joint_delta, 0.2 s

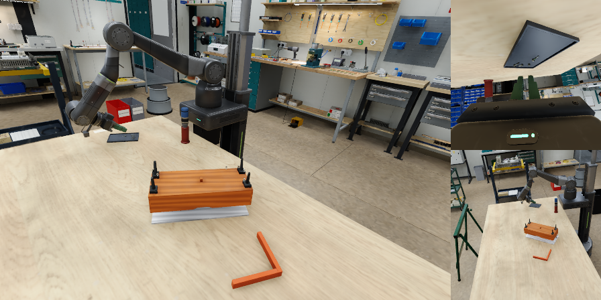R joints 12 78 63 -11 93 -5, 462 -192 58, -81 -2 -58, 0 -100 4, 10. Torso joints 533. Base. Camera 852 920 552, -63 -61 -48, -72 69 7

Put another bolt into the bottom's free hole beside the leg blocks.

R513532470491519467501
